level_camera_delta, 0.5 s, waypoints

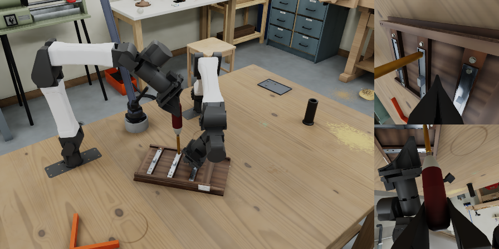R -44 567 884, 71 70 0, -1 1 100, 35. L -15 747 842, -59 81 4, 75 56 -34, 0. Camera 782, -1 58 82, 100 2 0

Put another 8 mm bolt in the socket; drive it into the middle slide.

R500500500500500500495 L500500500500500500500
